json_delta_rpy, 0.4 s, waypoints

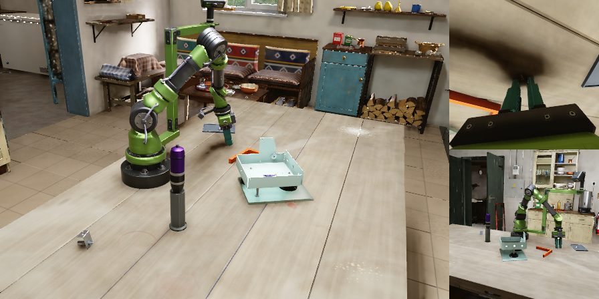R 135 384 779, 19 12 -97, -51 86 1, 18. Camera 668 -895 1361, -36 84 -41, 91 41 4

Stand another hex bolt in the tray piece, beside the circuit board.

{"arm": {"position": {"x": -1.2, "y": -1.2, "z": 8.3}, "rotation": {"roll": -10.7, "pitch": 17.0, "yaw": -1.7}}}
